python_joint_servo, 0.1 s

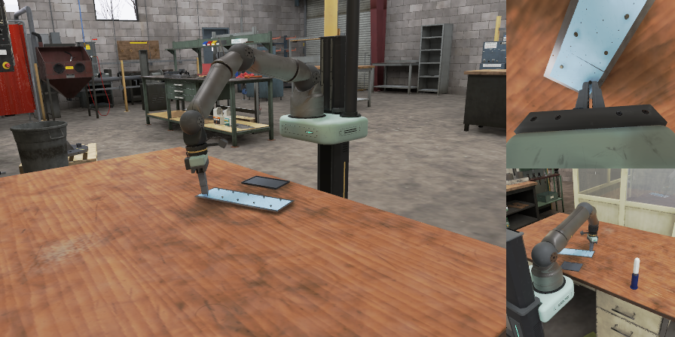R joints -3 70 20 61 -17 55 -122, 673 170 790, -9 8 -99, 59 80 1, 5. Torso joints 556. Base. Camera 1337 1317 1209, -58 -77 -26, -79 61 -3
arm.servo_j([-0.054, 1.223, 0.357, 1.065, -0.291, 0.964, -2.133])
arm.gripper.move(0.005)
torso.move(0.556)
base.move(0.000, 0.000, 0.000)

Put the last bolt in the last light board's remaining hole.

arm.servo_j([-0.055, 1.228, 0.356, 1.061, -0.292, 0.962, -2.133])
